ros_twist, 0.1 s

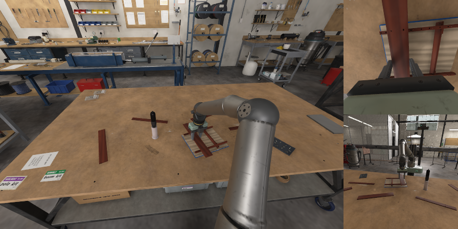R 602 -75 827, 0 0 -100, 27 -96 1, 47. Base. Camera 20 142 1457, 80 -7 -60, -9 -100 0

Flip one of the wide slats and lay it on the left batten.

twist: {linear: {x: -0.002, y: 0.003, z: -0.030}, angular: {x: 0.00, y: 0.00, z: 0.00}}
gripper: {position: 0.041}
cmd_vel: {linear: {x: 0.000, y: 0.000}, angular: {z: 0.00}}
